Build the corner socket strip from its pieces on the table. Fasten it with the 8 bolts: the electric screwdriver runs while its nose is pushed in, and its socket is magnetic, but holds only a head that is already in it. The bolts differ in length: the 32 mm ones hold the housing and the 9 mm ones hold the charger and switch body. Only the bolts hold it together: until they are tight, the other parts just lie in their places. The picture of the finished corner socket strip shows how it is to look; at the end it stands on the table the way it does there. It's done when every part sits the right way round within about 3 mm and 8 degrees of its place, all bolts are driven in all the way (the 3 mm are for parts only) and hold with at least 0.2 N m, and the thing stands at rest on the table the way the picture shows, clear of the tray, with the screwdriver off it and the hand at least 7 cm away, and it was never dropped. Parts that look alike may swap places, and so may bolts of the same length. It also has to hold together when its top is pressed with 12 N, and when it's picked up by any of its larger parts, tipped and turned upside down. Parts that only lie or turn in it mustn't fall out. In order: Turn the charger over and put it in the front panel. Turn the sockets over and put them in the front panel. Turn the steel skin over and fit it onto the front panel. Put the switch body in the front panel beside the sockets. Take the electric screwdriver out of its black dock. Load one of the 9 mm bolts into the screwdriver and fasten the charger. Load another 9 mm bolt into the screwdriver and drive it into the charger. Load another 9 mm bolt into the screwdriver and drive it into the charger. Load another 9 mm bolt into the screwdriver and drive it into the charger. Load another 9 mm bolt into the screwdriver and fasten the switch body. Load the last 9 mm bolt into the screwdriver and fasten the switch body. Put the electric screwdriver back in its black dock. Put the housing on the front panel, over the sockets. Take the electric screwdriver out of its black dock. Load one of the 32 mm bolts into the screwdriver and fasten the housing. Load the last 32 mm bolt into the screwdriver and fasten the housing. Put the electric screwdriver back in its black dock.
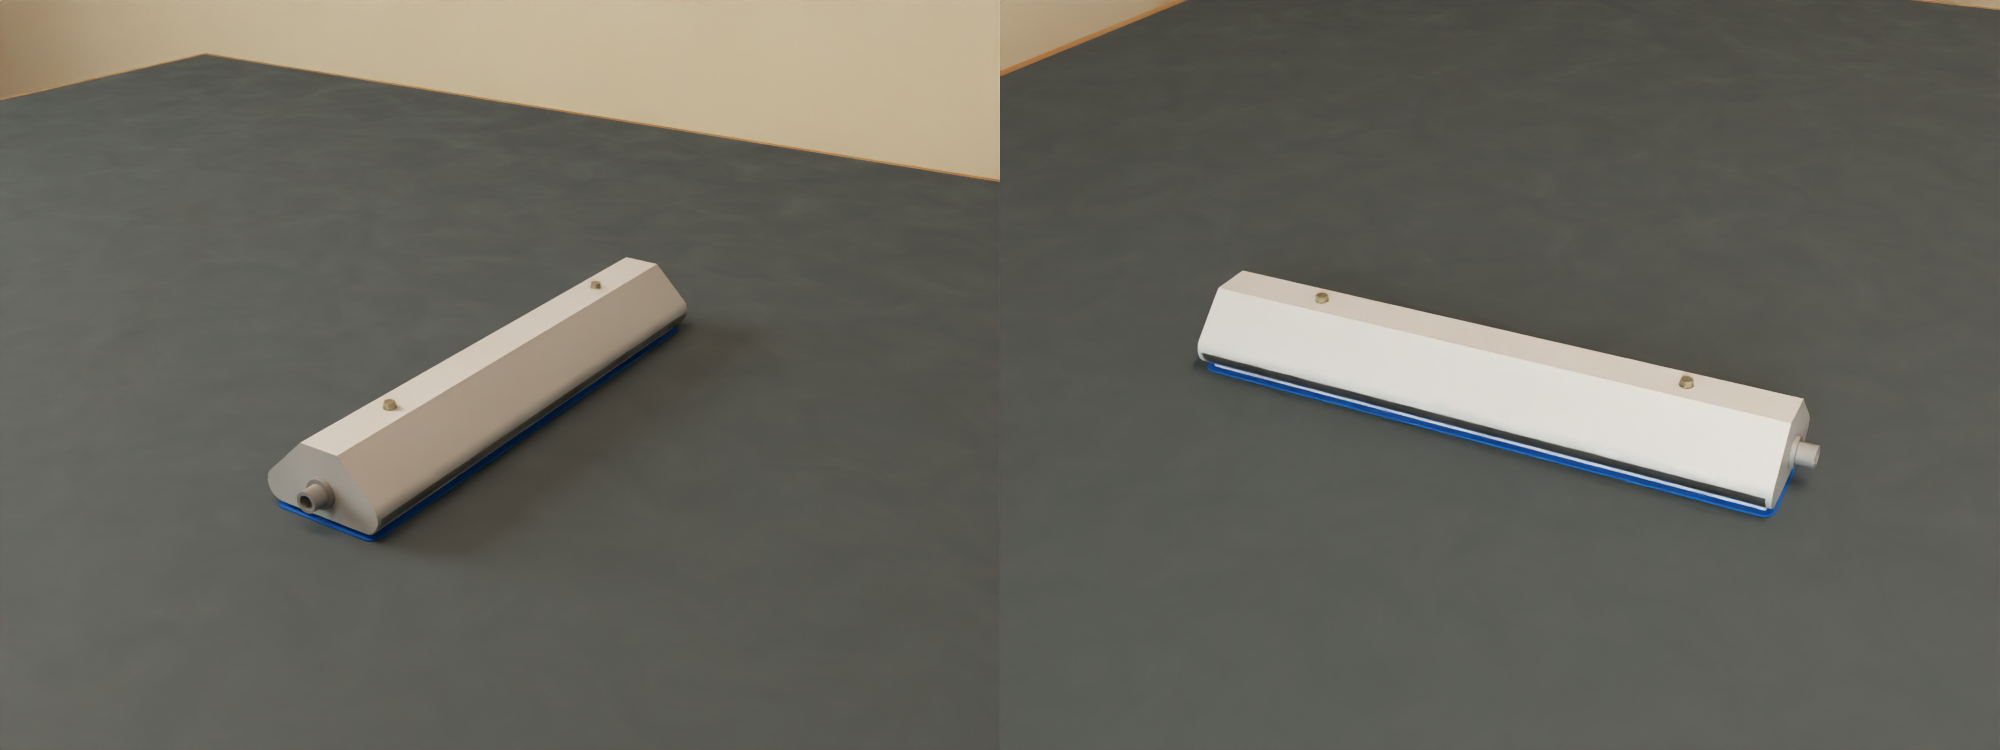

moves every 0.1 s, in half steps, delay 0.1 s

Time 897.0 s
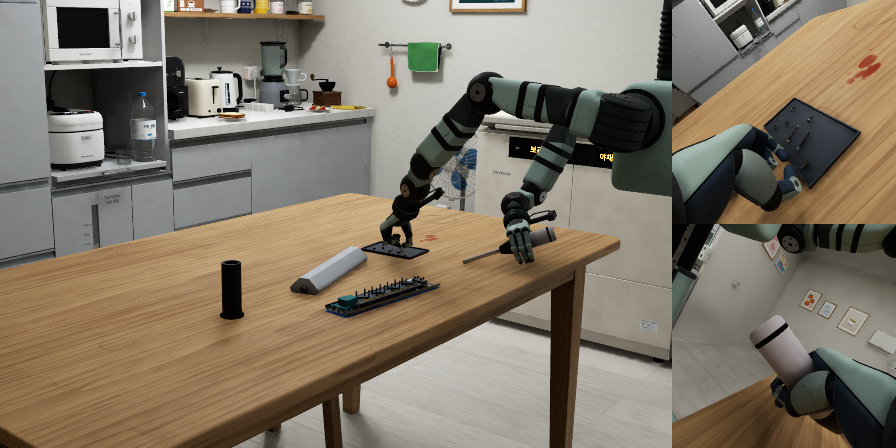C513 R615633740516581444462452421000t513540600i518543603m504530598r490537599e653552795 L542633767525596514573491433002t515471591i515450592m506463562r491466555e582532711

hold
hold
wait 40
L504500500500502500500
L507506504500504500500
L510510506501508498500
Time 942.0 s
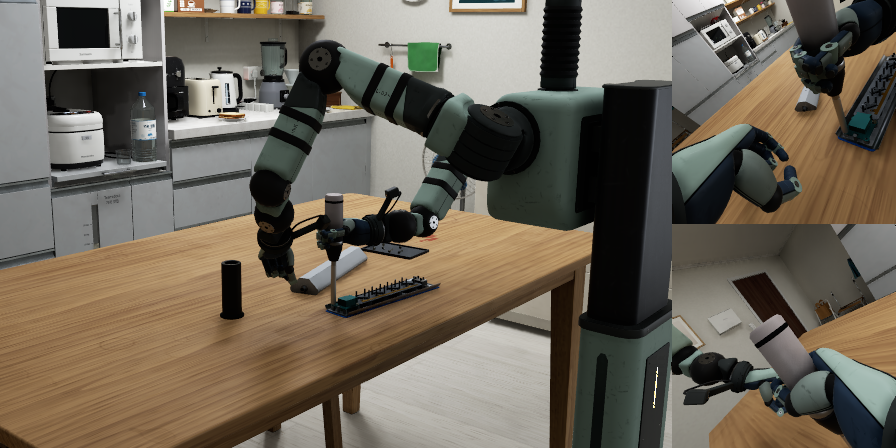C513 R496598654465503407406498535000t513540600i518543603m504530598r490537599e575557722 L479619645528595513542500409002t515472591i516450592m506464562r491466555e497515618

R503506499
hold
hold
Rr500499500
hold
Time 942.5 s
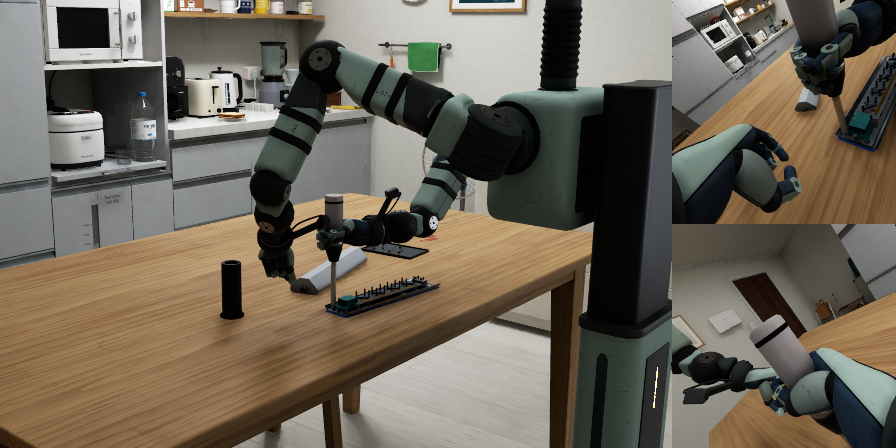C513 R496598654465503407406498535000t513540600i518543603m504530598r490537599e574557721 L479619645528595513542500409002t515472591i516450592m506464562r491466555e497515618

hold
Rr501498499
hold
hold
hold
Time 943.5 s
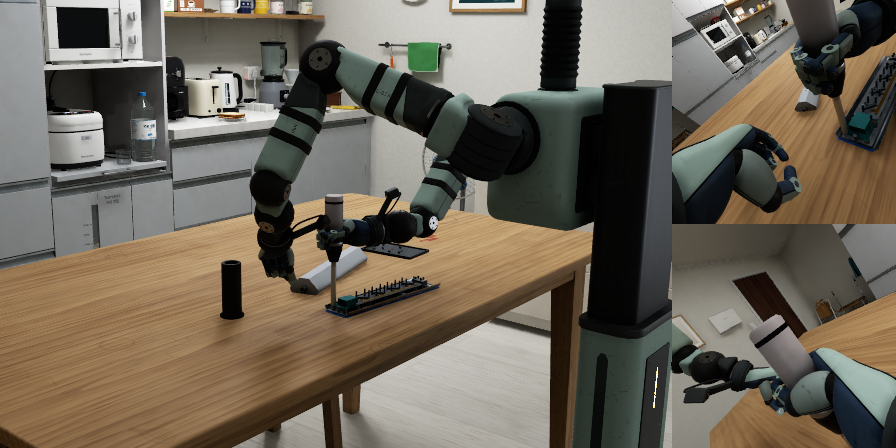C513 R496598654465503406406498535000t513540600i518543603m504530598r491537599e574557721 L479619645528595513542500409002t515472591i516450592m506464562r491466555e497515618

R503506499
hold
R503504502
hold
hold
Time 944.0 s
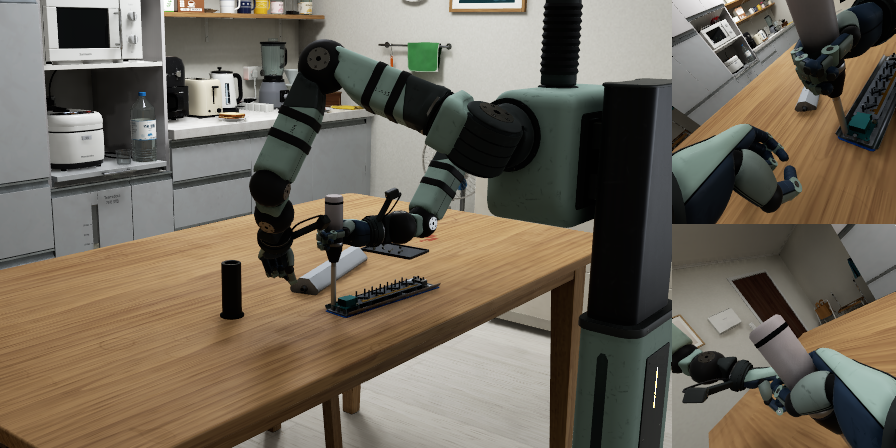C513 R496598654465503406406498535000t513540600i518543603m504530598r491537599e573555719 L479619645528595513542500409002t515472591i516450592m506464562r491466555e496515618

R503506499
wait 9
R504502500
R504498500
R502494501
R502492501
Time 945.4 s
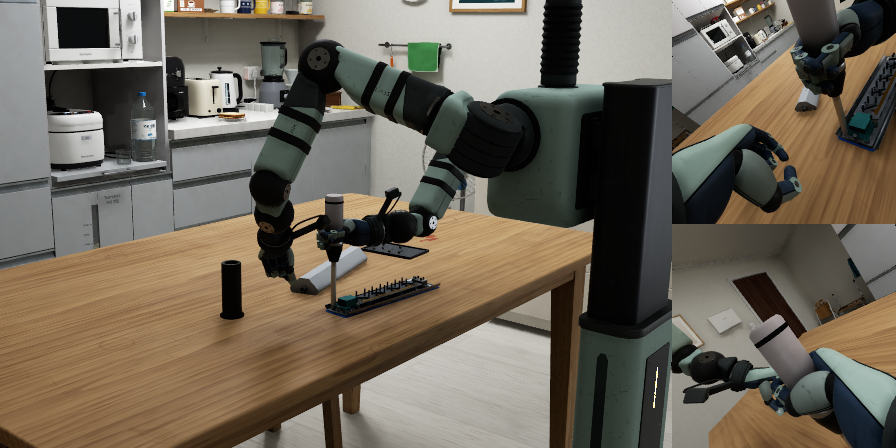C513 R496598654465503407406498535000t513540600i518543603m504530598r491537599e573554719 L479619645528595513542500409002t515472591i516450592m506464562r491466555e496515618

R503490499
R503488499
R502484501
R502482501
R503488499
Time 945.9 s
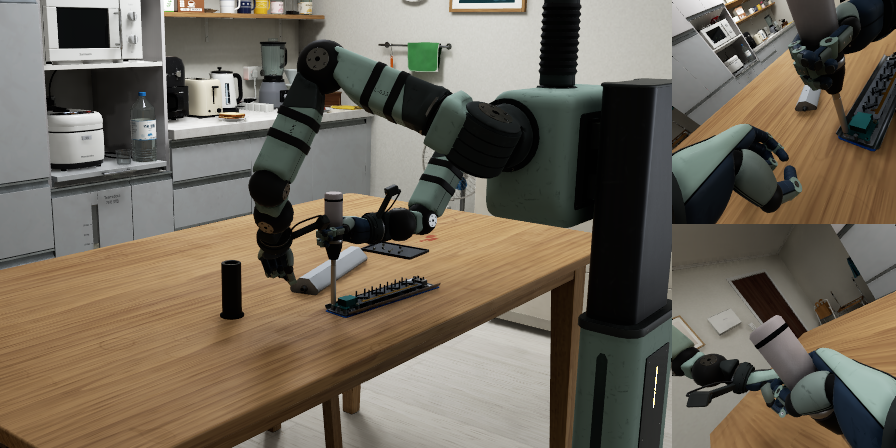C513 R496596654465502406406498535000t513541600i518543603m504530598r491537599e573553720 L479619646529595513542500409002t515472591i516450592m506464562r491466555e497514618

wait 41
Rt509523486
hold
hold
Rt509523487
hold
hold
hold
hold
hold
hold
hold
hold
hold
hold
hold
hold
hold
hold
hold
hold
hold
hold
hold
hold
hold
hold
hold
hold
hold
hold
hold
hold
R504482500
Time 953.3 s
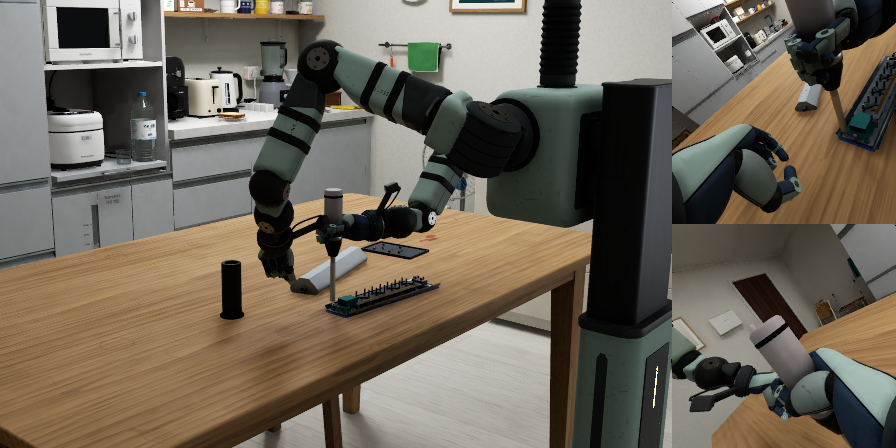C513 R496595654465502406406498535000t513541600i518543603m504530598r491537599e573552720 L479619646528595513542500409002t515472591i516450592m506464562r491466555e497515618

R504462500
R504452500
R504454500
R504468500
R502484501
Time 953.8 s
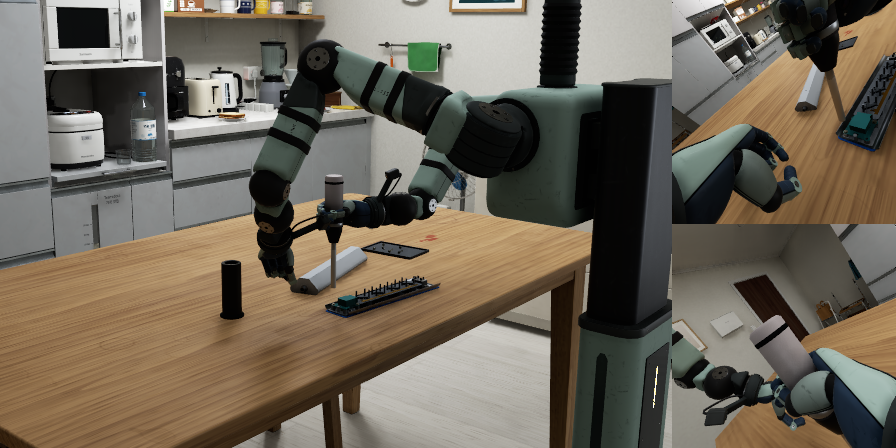C513 R496587654465502406406498535000t513541600i518543603m504530598r491537599e573545722 L479619645528595513542500409002t515472591i516450592m506464562r491466555e497515618

hold
hold
hold
hold
B501496500
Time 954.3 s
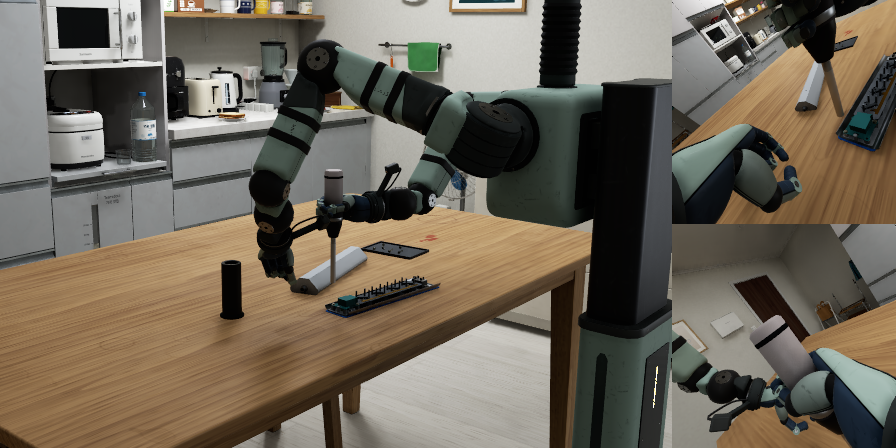C513 R496585654465502406406498535000t513541600i518543603m504530598r491537599e573544722 L479619646529595513542500409002t515472591i516450592m506464562r491466555e497515618

B504489500
B507479500
B510470500
B513462500
B516455500
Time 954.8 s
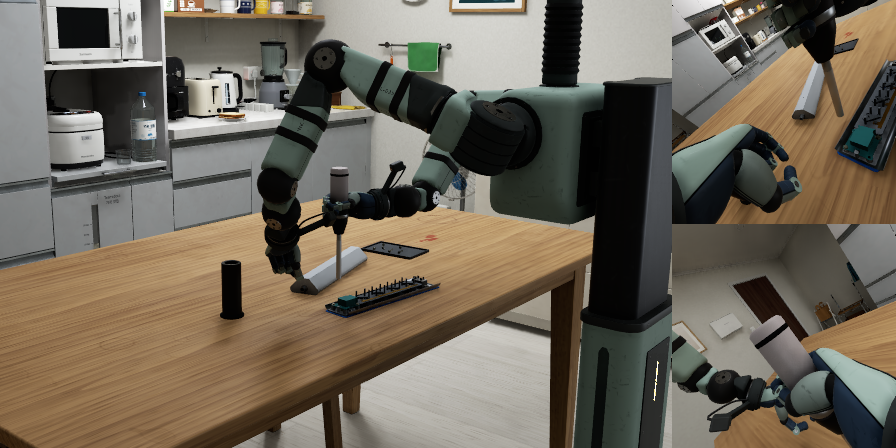C513 R499585663465502406406498535000t513541600i518543603m504530598r491537599e577544730 L482619655529595513542500409002t515472591i516450592m506464562r491466555e500514626

B518449500
B519443500
B521439500
B522435501
B523433500
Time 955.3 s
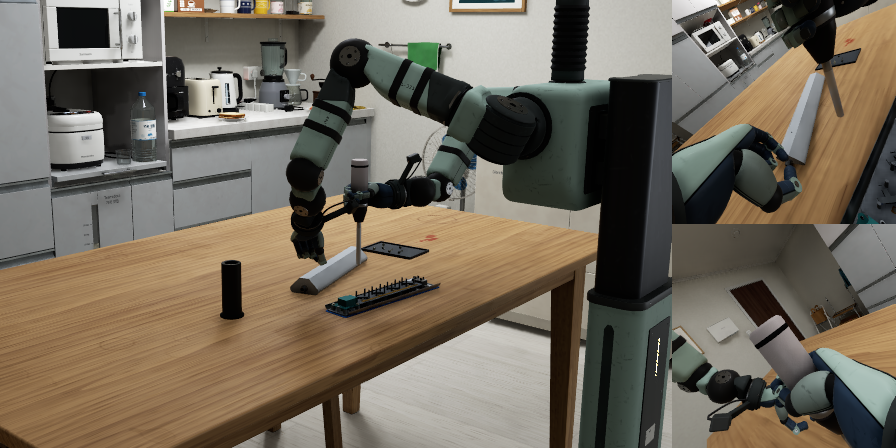C513 R511585692465502406406498535000t513541600i518543603m504530598r491537599e587544757 L494619684528595513542500409002t515472591i516450592m506464562r491466555e510514654

B523432500
B523433500
R504496497 B522435501
B521439500
B520443500
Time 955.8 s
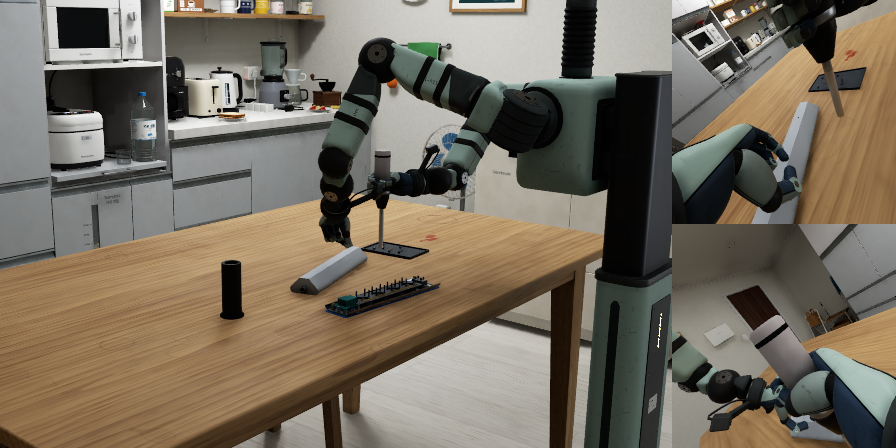C513 R524585727465502406406498535000t513541600i518543603m504530598r491537599e600544792 L507619719528595513542500409002t515472591i516450592m506464562r491466555e524515688

B518448500
R501498498 B516454500
B513461500
B511469500
B508478500
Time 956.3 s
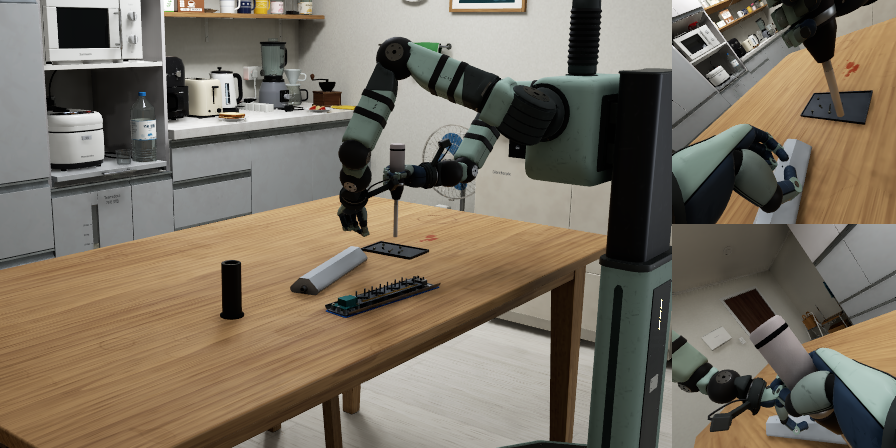C513 R533585750465502406406498535000t513541600i518543603m504530598r491537599e610544818 L516619742528595513542500409002t515472591i516450592m506464562r491466555e534514714

B504487500
hold
hold
hold
hold
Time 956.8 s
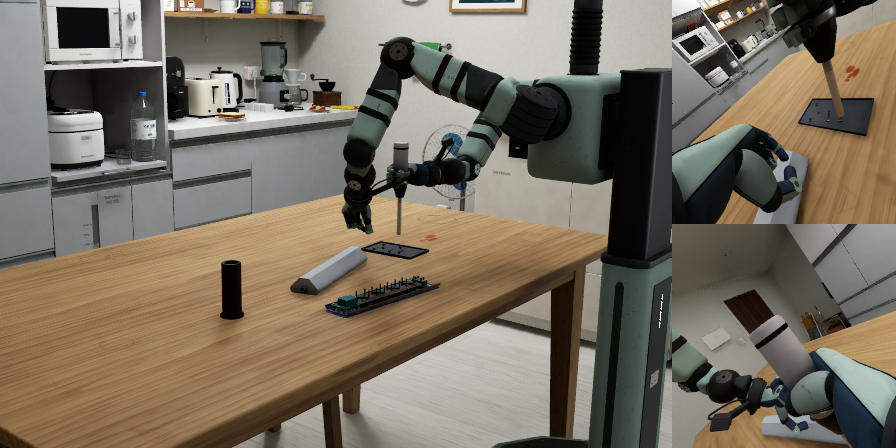C513 R536585756465502406406498535000t513541600i518543603m504530598r491537599e613544824 L519619747528595513542500409002t515472591i516450592m506464562r491466555e536514720

hold
hold
hold
hold
hold
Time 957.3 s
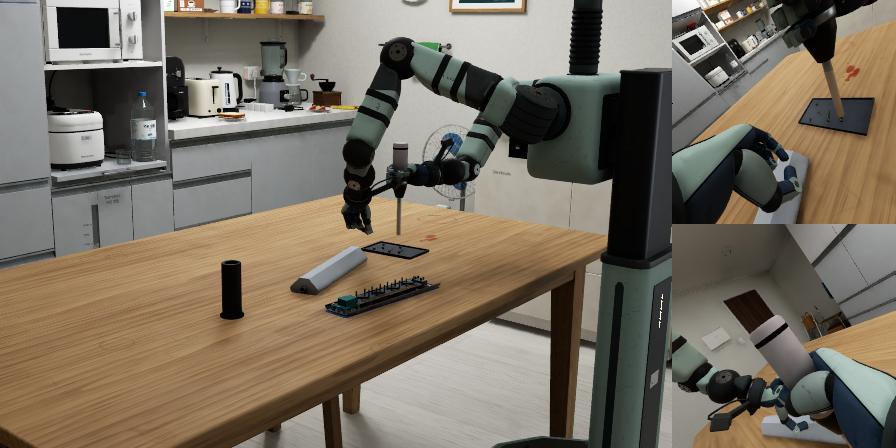C513 R536585756465502406406498535000t513541600i518543603m504530598r491537599e613544824 L519619748528595513542500409002t515472591i516450592m506464562r491466555e536515720

hold
hold
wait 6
R506494501504498500500 L503494502
R511488504507494499500 L505488507500496500500
R518490505514486499500 L507488513500492500500
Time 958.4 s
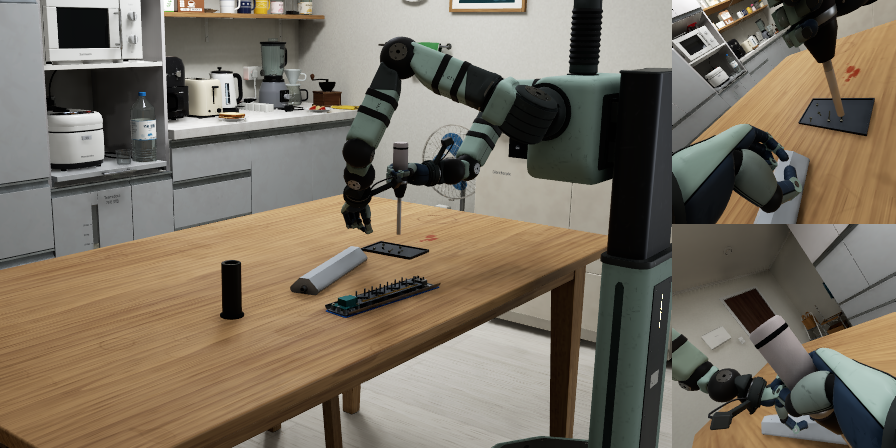C513 R536585756466503406406498534000t513541600i518543603m504530598r491537599e613543824 L518619748528595513543500410002t515472591i516450592m506464562r491466555e537514720

R524496502521480500500 L506490517499490502500
R529502498524476502500 L506494522499488502500
R534506496527472501500 L507496525499484502500
R539508499528472504500 L508498527499480502500
R542512503527472506500 L509500528500480500500
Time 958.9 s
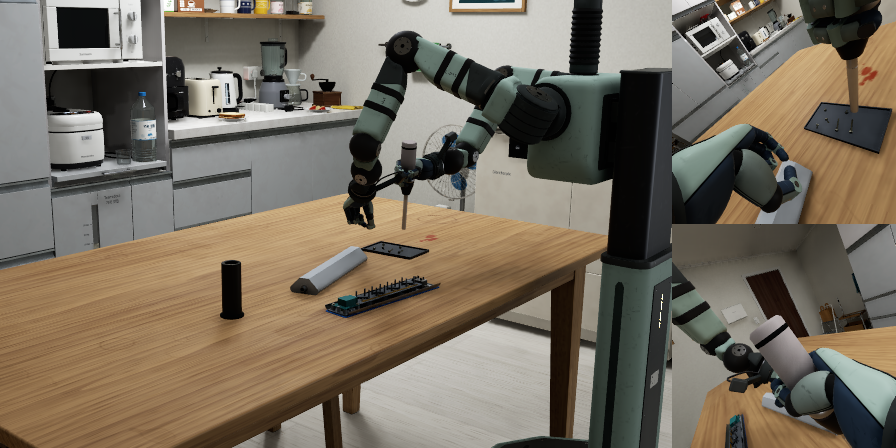C513 R543586756485522404401492513000t513541600i518543603m504530598r491537599e614534825 L519617754526595516553500415002t515472591i516450592m506464562r491466555e540511724

R547514506527472508500 L510500531498480499500
R550516510526472510500 L510500531497478501500
R554516514525472512500t509523486 L510500531499478502500
R558520519525472512500 L510500531499478502500
R558522523524472514500 L508502530499478502500
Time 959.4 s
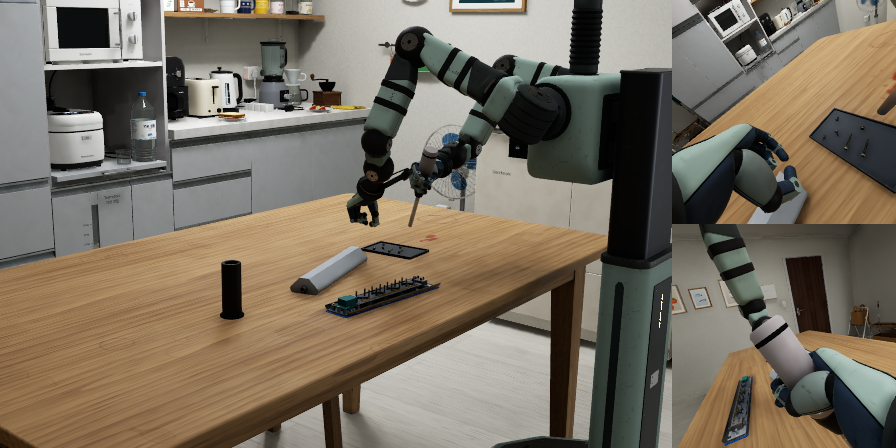C513 R556592759506543410403483486000t513541600i518543603m504530598r491537599e615527825 L521618762523595520569499427002t515472591i516450592m506464562r491466555e545509731

R559526526522472517500i498477484 L508504530500480500500
R560528529521472519500t509523487 L508506530498480499500
R558528532520470518500 L507508532497478501500
R558530535519470520500i498477485 L508510530499478502500
R559534538518472521500 L508512527500478500500
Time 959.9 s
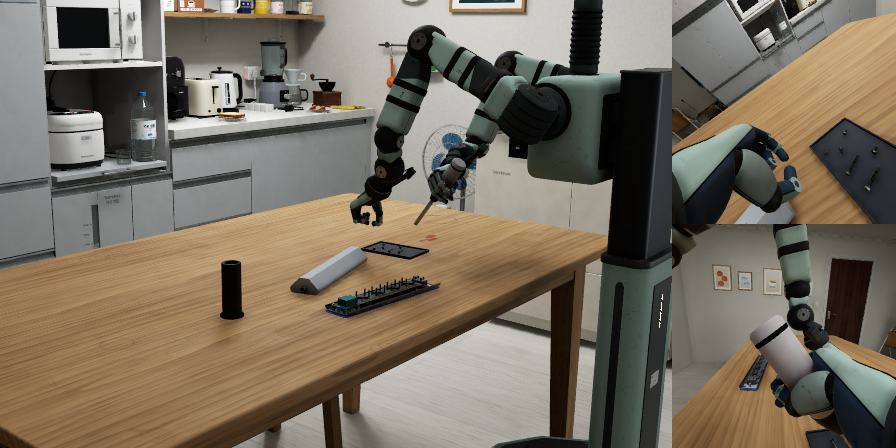C513 R572600767519561423414473457000t513541600i518543603m504530598r491537599e617524826 L523620770519596523582498442002t515472591i516450592m506464562r491466555e552508740

R560538540515472522500 L507516525498478499500
R558542544514472524500 L507518525497478501500e511514518
R556546547511472525500 L506520522499480502500
R552550550510472526500 L505520519500480500500e500518512
R550556553509472525500 L506522515498480499500e495522509
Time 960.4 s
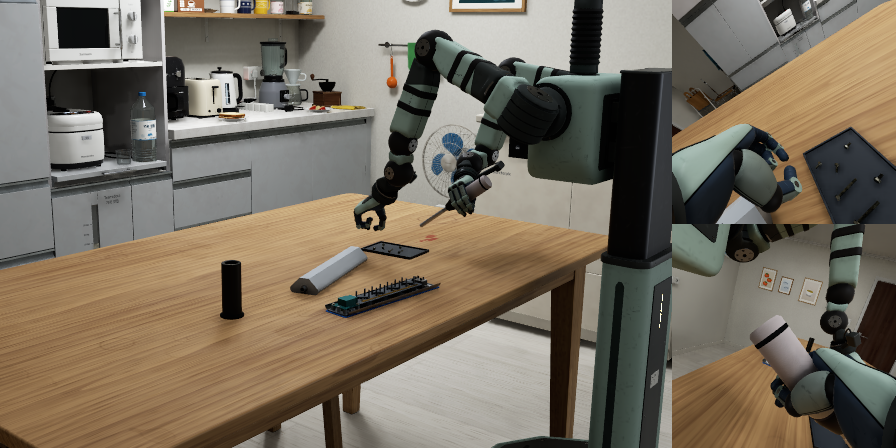C513 R586611778521573435432463436000t513541600i518543603m504530598r491537599e619529829 L524624776514596525591497458002t515472591i516450592m506464562r491466555e557511746

R547558556506472526500 L503522511498482499500
R540560552504474525500 L502522508500486500500e493524508
R533560544503478523500 L503522506500490500500
R523552529503484515500 L502522501
R510544510 L501520498
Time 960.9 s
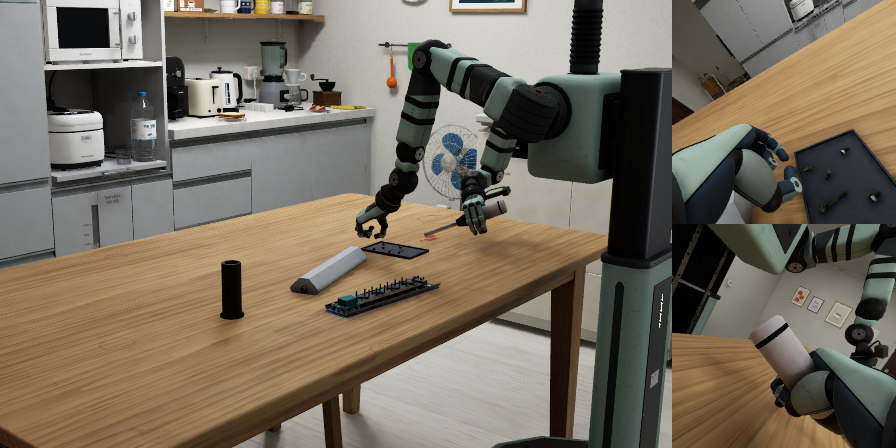C513 R597627793517580443459453422000t513541600i518543603m504530598r491537599e623545833 L524630780512596526596496471002t515472591i516450592m506464562r491466555e556516748

R502526501 L499512497
R501510498
L501500498
hold
hold
hold
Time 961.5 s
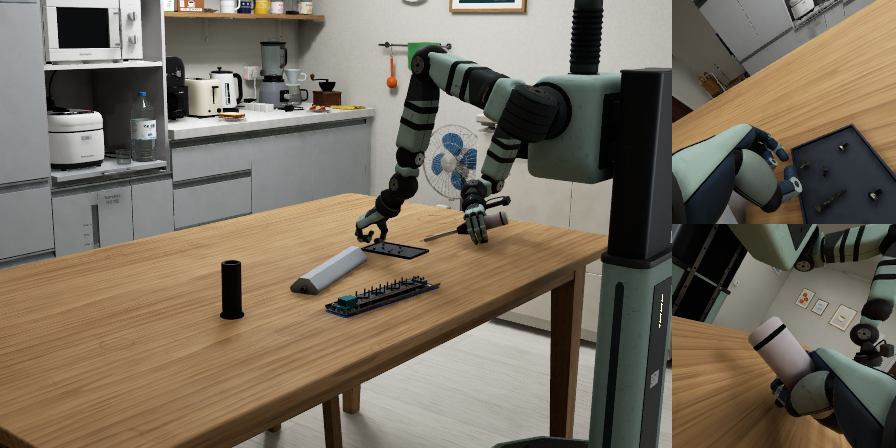C513 R598634795517581444463453420000t513541600i518543603m504530598r491537599e624552834 L524634780511596526596496472002t515472591i516450592m506464562r491466555e555519749

Rt510523486
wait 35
L501500498
L503504504500506500500
L504508509499514502500
L504512509499518502500
R501498498500500500500 L505514507500516500500
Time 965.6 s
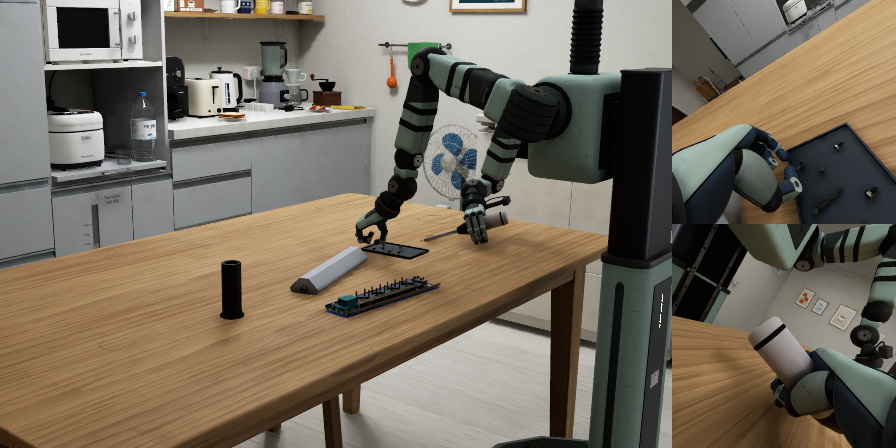C513 R598634795517581444463453420000t513541600i518543603m504530598r491537599e624552834 L525635782512596524594497465002t515472591i516450592m506464562r491466555e555520749

L504516505502510501500
L503516504502506501500
L504512500500504500500
L503508499
L501504498
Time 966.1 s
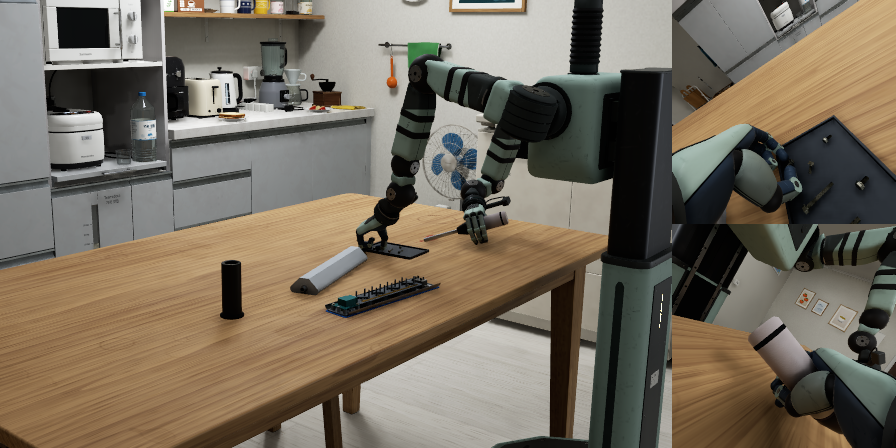C513 R598634795516581444463452420000t513541600i518543603m504530598r491537599e624552834 L525639783514596524591497459002t515472591i516450592m506464562r491466555e554524749

hold
Li499500500
hold
Rt509523487 Lt500499500
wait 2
Lt500498500i500503500
L502502497t500496500i501504500
hold
L502502497t500496500i501504500
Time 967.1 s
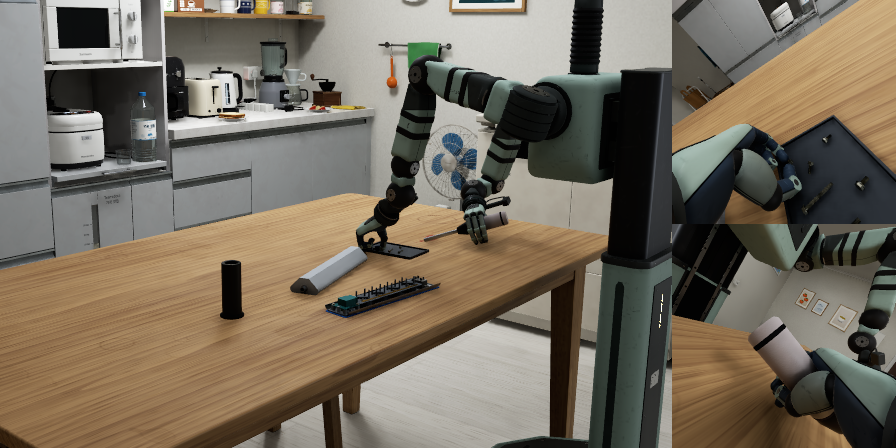C513 R598634795516581444463452420000t513541600i518543603m504530598r491537599e624552834 L525639783514596524591497458000t515469590i515453591m506464562r491466555e554525749

Li500504500
Lt500497500
Lt500500499i500501499
L502500497t500497498i500503498m500500498r500500498
Rt510523486 L502496497m500500497
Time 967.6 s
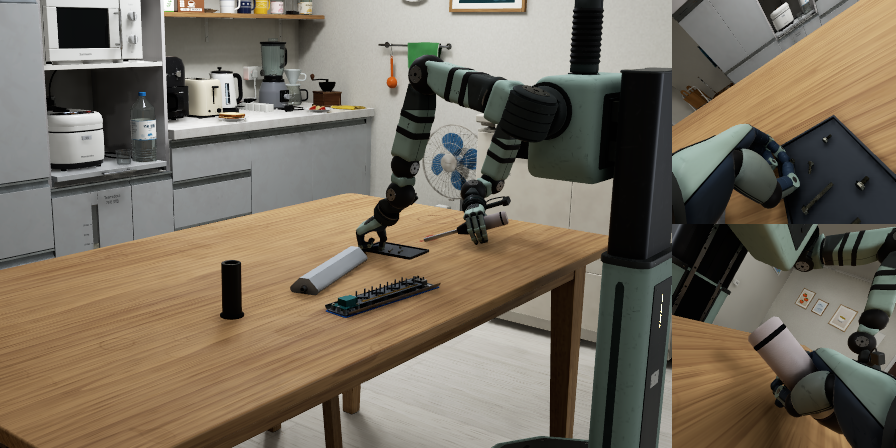C513 R598634795516581444463452420000t513541600i518543603m504530598r491537599e624552834 L525639783514596524591497458000t515467590i516455592m506464562r491466555e554525749

L502490497t500496498i501504498r500500497
L501482498m500500497
L501478498m500500497r500500498
L501480498r500500498
Rm500498499 L501482498m500500497r500500498
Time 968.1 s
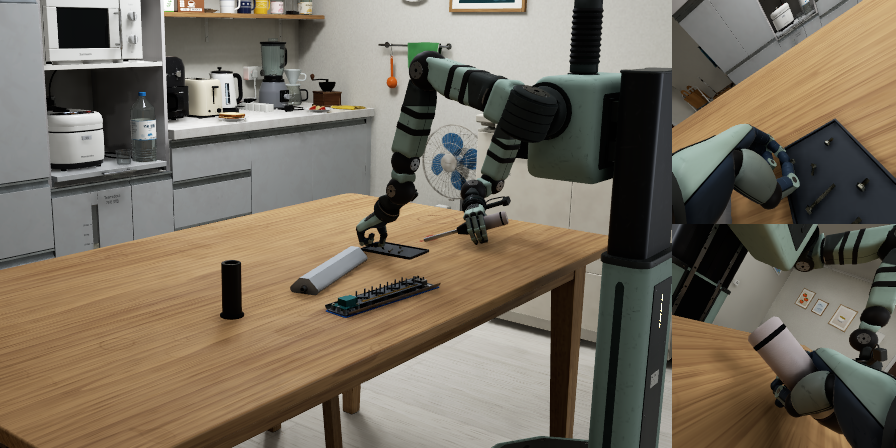C513 R598634795516581444463452420000t513541600i518543603m504530598r491537599e624552834 L525636783514596524591497458000t515467590i516456591m506463558r491466552e554522749

L500486500r500500498
L501492498m500500497r500499498
Lr500499498
Lm500499498r500499498
hold
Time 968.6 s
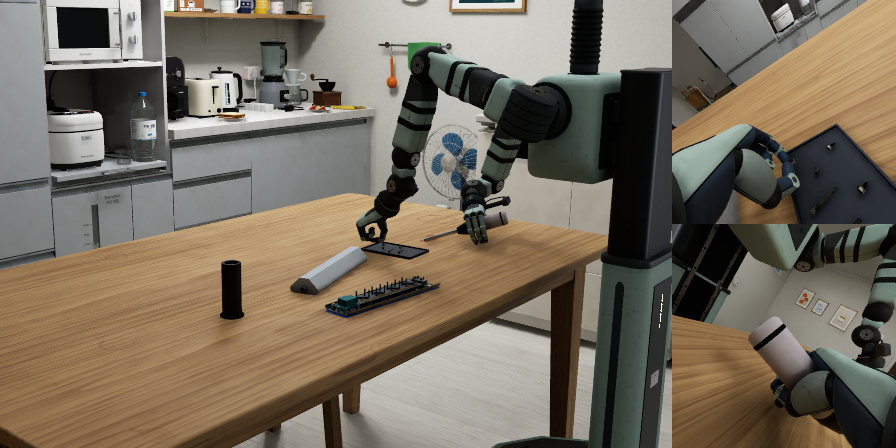C513 R598634795516581444463452420000t513541600i518543603m504530598r491537599e624552834 L525634783514596524591497458000t515467590i516456591m506463554r491465549e555520749

Lr500499499
L501488498
L501466498500498500500
L505452503501502498500
L513448510503510499500
L520458518503520499500
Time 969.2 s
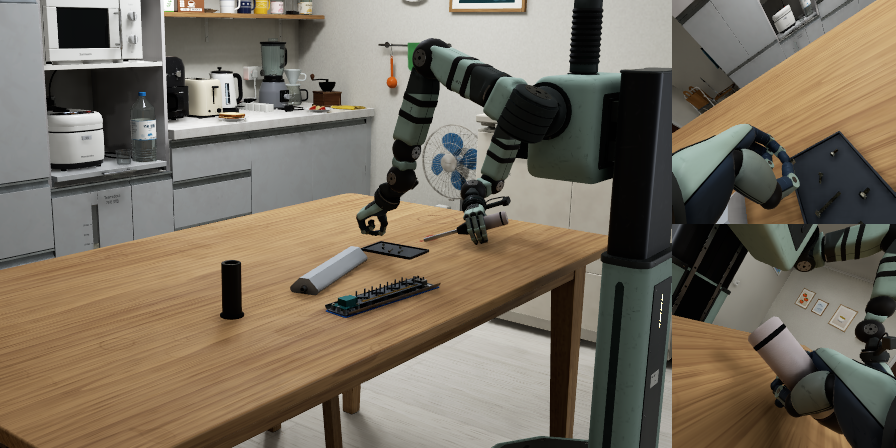C513 R598634795516581444463452420000t513541600i518543603m504530598r491537599e624552834 L526628783515596524591496458000t515467590i516456591m506462553r491464547e556514747

L525476525504530497500
L527492529506538497500
L526502526506540497500
L527508525505538496500
L526512526505538496500
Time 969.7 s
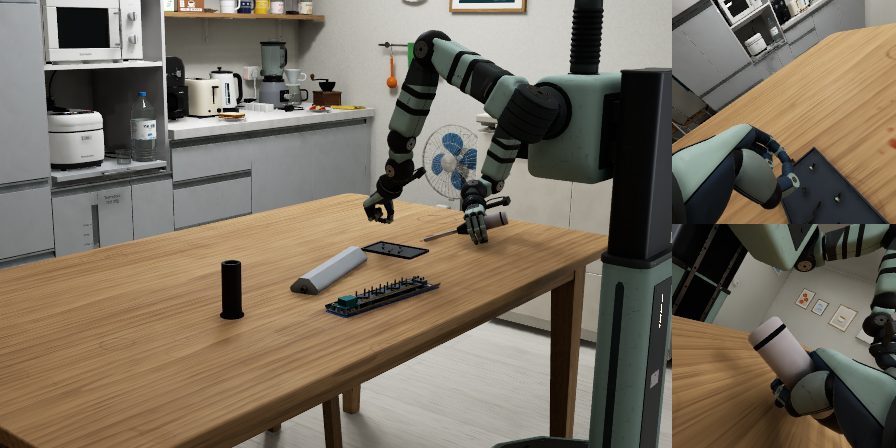C513 R598634795516581444463452420000t513541600i518543603m504530598r491537599e624552834 L532623790523595522576497435000t515467590i516456591m506462553r491464547e556511745

Rt509523487 L526516526505538496500
L526518526505538496500
L526518528505538496500
L527516529505538496500
L527514529503538495500
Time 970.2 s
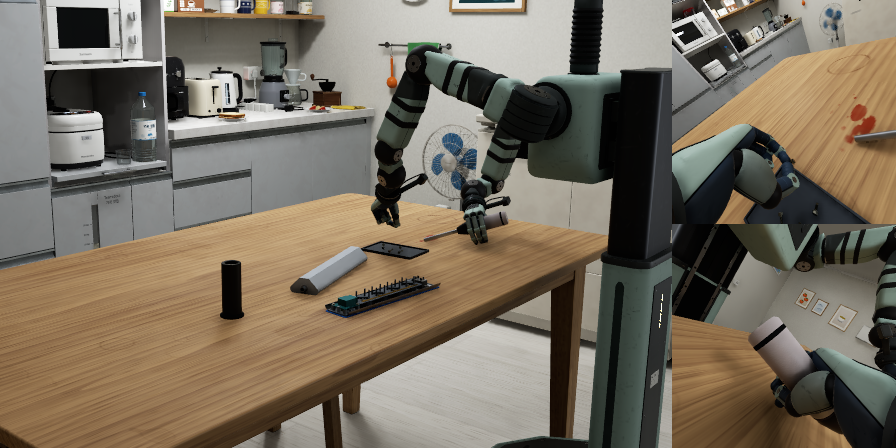C513 R598634795516581444463453420000t513541600i518543603m504530598r491537599e624552834 L539627797533593516549498413000t515467590i516456591m506462553r491464547e552520746

L528514527503538495500
L528516527503538495500
L529516526503538495500t501496499
Rt510523486 L528516523503538495500
L528518523503538495500
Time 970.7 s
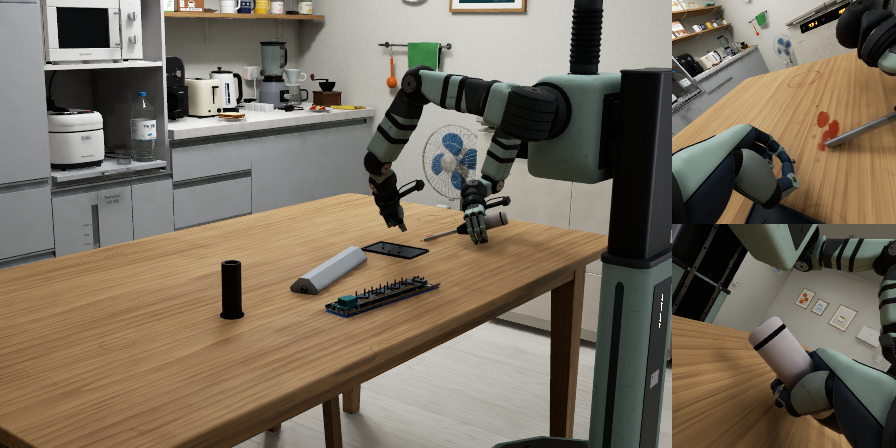C513 R598634795516581444463453420000t513541600i518543603m504530598r491537599e624552834 L547632805541591505515498401000t515466590i516456591m506462553r491464547e550532748

L527518525501536494500t501497498
L527518522501534494500
L526518515502526497500
L524520507501514498500
L520514502501506498500
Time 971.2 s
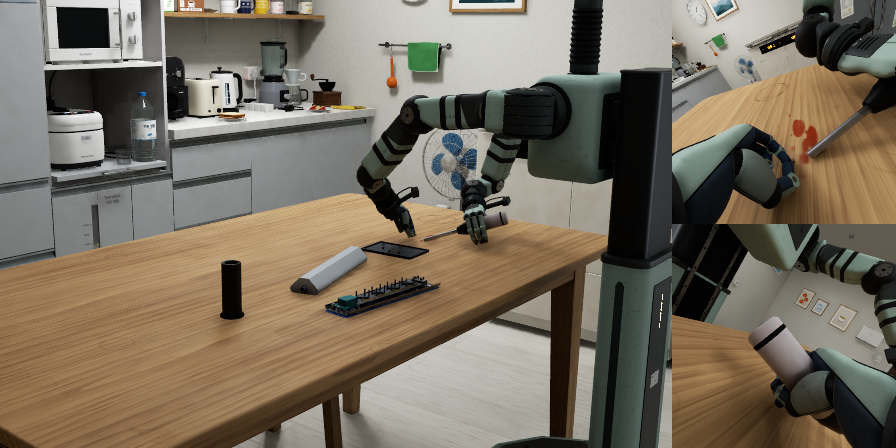C513 R598634795516581444463453420000t513541600i518543603m504530598r491537599e624552834 L553636811545589493485500401000t515466590i516456591m506462553r491464547e550549748

L512506500
hold
L501498498
hold
hold
hold
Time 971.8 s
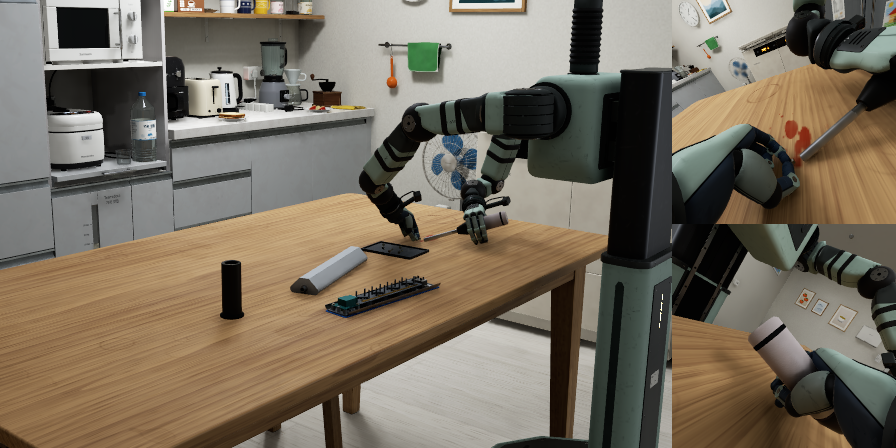C513 R598634795516581444463452420000t513541600i518543603m504530598r491537599e624552834 L556639812545589491481500402000t515466590i516456591m506462553r491464547e551552748

L502500497
Rt509523487 L501502498
L499504497
hold
L502502497
hold
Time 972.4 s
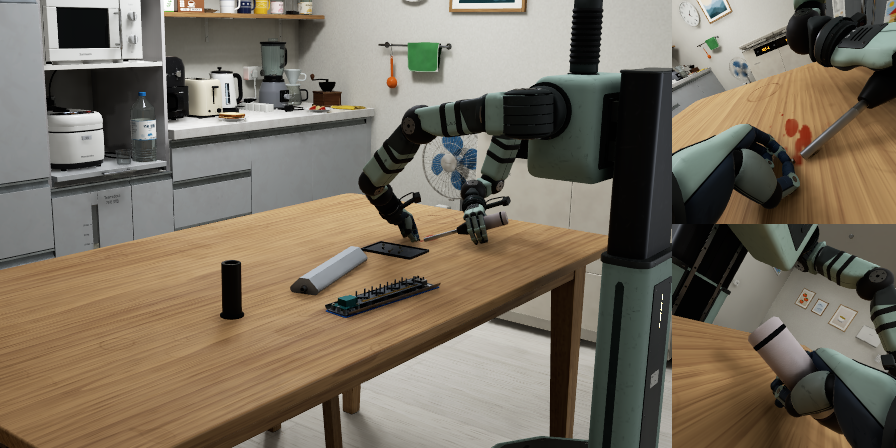C513 R598634795516581444463452420000t513541600i518543603m504530598r491537599e624552834 L555640812545589491481500402000t515466590i516456591m506462553r491464547e551553748

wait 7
Rt510523486
hold
hold
hold
hold
hold
hold
R497496498m500498498
R490496501 L502502497
R487498502
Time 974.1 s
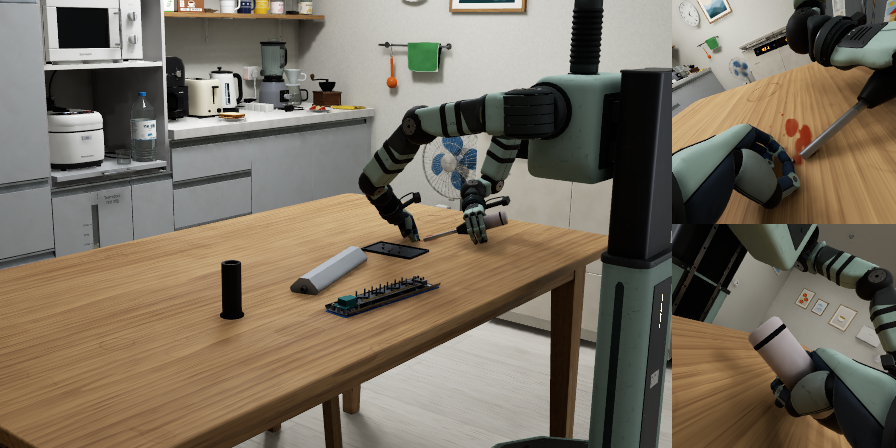C513 R597634795516581444463453420000t513541600i518543603m504530597r491537599e624552834 L555640812545589491481500402000t515467590i516456591m506462553r491464547e551553748

R489498503 L502500497
R490496501
R490496501
R487498502
R486498501m500498499
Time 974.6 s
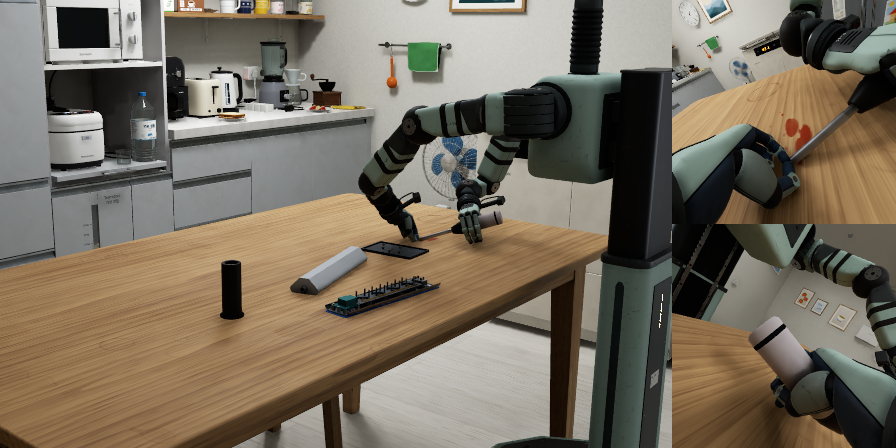C513 R594634796516581444463453420000t513541600i518543603m504530597r491537599e625554834 L555640812545589491481500402000t516467590i516456591m506462553r491464547e551554748

R486498501t509523487 L505502496t500497499
R486498501
R488498500
R491496500 L507502495m500500501
hold
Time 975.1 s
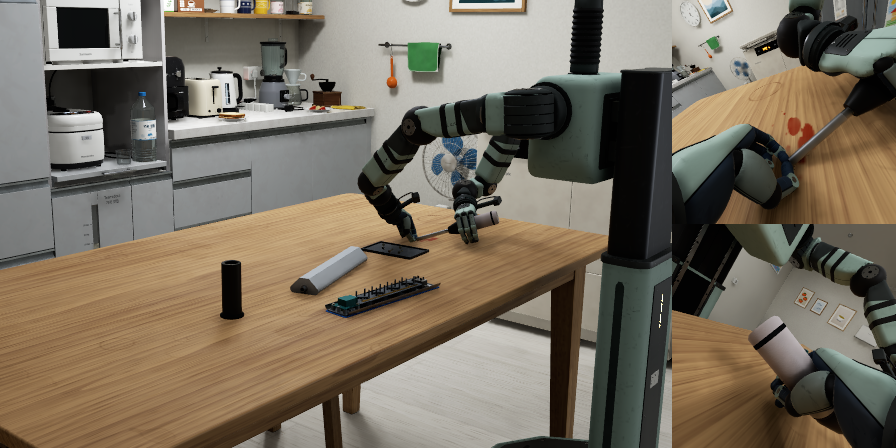C513 R592634797516582444463453420000t513541600i518543603m504530597r491537599e625556834 L554640812545589492482500402000t514466589i516455591m506462553r491464547e550554747

Lt501498500r500500501
hold
hold
hold
hold
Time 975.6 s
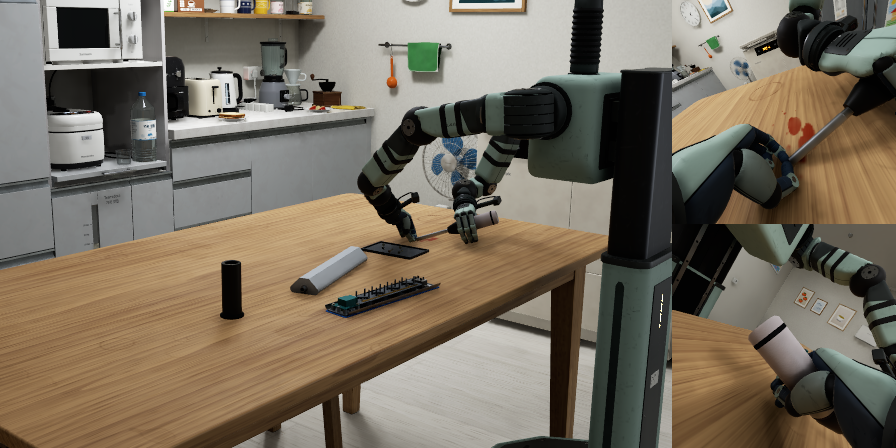C513 R592634797516582444463453420000t513541600i518543603m504530597r491537599e625556834 L554640812545589492482500402000t514466590i516455591m506462554r491464548e550554747

hold
hold
Lt500499500i500501499
Lt500501500i500499500
hold
